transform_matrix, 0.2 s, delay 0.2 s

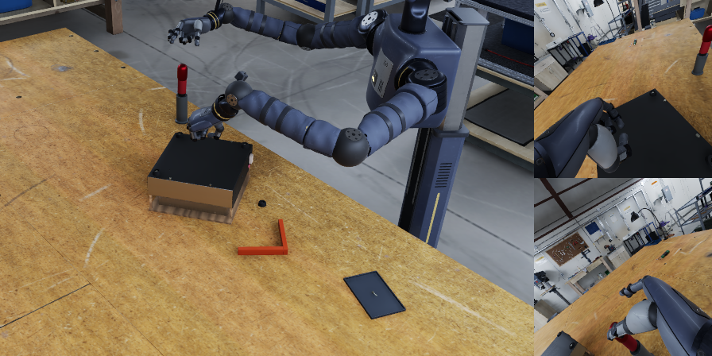R 681 -385 270, 24 92 -30, 97 -22 8, 67, tips 15 9 128, 23 89 129, 6 94 126, -10 40 63, -21 39 57. L 654 149 199, -10 -26 -96, -94 35 0, 2, tips 17 -35 106, 18 -60 108, 6 -43 74, -10 -40 66, -21 -39 60. Base. Camera 794 1779 1152, -16 -82 -55, -99 15 6
right matrix: -0.003 0.972 0.236 0.681 0.313 -0.223 0.923 -0.385 0.950 0.077 -0.303 0.270; gripper: 0.067; thumb: 0.015 0.009 0.128; index: 0.023 0.089 0.129; middle: 0.006 0.094 0.126; ring: -0.010 0.040 0.063; little: -0.021 0.039 0.057
left matrix: -0.332 -0.938 -0.098 0.654 -0.902 0.346 -0.258 0.149 0.276 0.003 -0.961 0.199; gripper: 0.002; thumb: 0.017 -0.035 0.106; index: 0.018 -0.060 0.108; middle: 0.006 -0.043 0.074; ring: -0.010 -0.040 0.066; little: -0.021 -0.039 0.060
base: 0.000 0.000 0.000

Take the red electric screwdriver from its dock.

right matrix: 0.072 0.979 0.192 0.686 0.566 -0.199 0.800 -0.368 0.821 0.051 -0.569 0.265; gripper: 0.026; thumb: 0.017 0.038 0.122; index: 0.023 0.075 0.126; middle: 0.006 0.077 0.124; ring: -0.010 0.040 0.059; little: -0.021 0.040 0.054
left thumb: 0.017 -0.034 0.107; middle: 0.006 -0.044 0.073
